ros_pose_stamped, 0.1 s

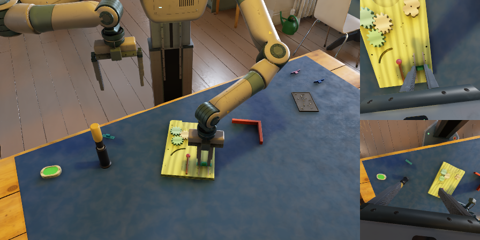R 460 -248 1109, 0 0 -100, 0 100 0, 128. L 609 30 795, -1 0 -100, 25 97 0, 28. Base. Camera 1318 -180 1736, -71 11 -69, 16 99 0
right_pose: {position: {x: 0.4605, y: -0.2482, z: 1.1089}, orientation: {x: -0.002, y: 1.000, z: 0.002, w: 0.001}}
right_gripper: {position: 0.1280}
left_pose: {position: {x: 0.6087, y: 0.0305, z: 0.7945}, orientation: {x: -0.128, y: -0.992, z: 0.000, w: 0.004}}
left_gripper: {position: 0.0278}
base: {forward: 0.0000, left: 0.0000, turn_left: 0.000}

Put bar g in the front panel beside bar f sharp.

right_pose: {position: {x: 0.4605, y: -0.2483, z: 1.1087}, orientation: {x: -0.002, y: 1.000, z: 0.000, w: 0.001}}
left_pose: {position: {x: 0.6088, y: 0.0298, z: 0.8075}, orientation: {x: -0.128, y: -0.992, z: 0.000, w: 0.003}}
